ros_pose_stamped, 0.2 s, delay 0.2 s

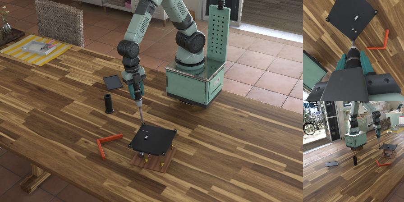R 431 -69 283, 1 14 -99, 88 -48 -6, 37. Camera 1577 808 1263, -67 -47 -58, -55 83 -4
pose: {position: {x: 0.4307, y: -0.0695, z: 0.2833}, orientation: {x: -0.858, y: -0.508, z: -0.039, w: 0.058}}
gripper: {position: 0.0368}

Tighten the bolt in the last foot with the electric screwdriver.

pose: {position: {x: 0.4291, y: -0.0791, z: 0.2770}, orientation: {x: -0.857, y: -0.508, z: -0.047, w: 0.078}}
gripper: {position: 0.0267}
